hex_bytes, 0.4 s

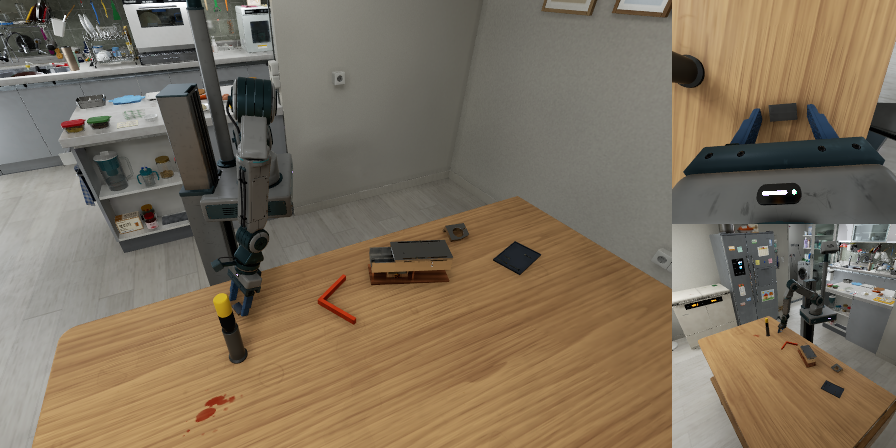R -299 790 689, -28 93 -24, -64 0 77, 65. Base. Camera 811, -1 59 81, 100 2 0

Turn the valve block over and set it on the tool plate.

7CC80C7FA7F9B4C7F567F800800800
